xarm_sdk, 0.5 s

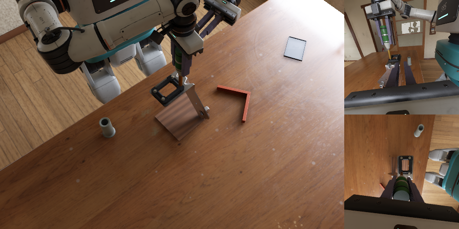R 417 27 1063, 0 1 -100, -100 0 0, 38. L 304 170 1000, 25 -95 -17, -96 -26 3, 17. Base. Camera 868 -302 1828, -38 25 -89, 55 83 0
right.set_servo_cartesian([416.9, 27.0, 1062.7, 179.8, 0.3, -90.2])
right.set_gripper_position(249)
left.set_servo_cartesian([304.1, 169.9, 1000.0, 168.2, -80.2, -63.2])
left.set_gripper_position(112)
base.move(0.0, 0.0, 0.0)

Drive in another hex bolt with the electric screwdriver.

right.set_servo_cartesian([417.2, 27.4, 1056.8, 179.7, 0.3, -90.1])
right.set_gripper_position(183)
left.set_servo_cartesian([304.5, 169.9, 999.9, 168.0, -80.2, -63.0])
base.move(-0.1, 0.0, 0.0)
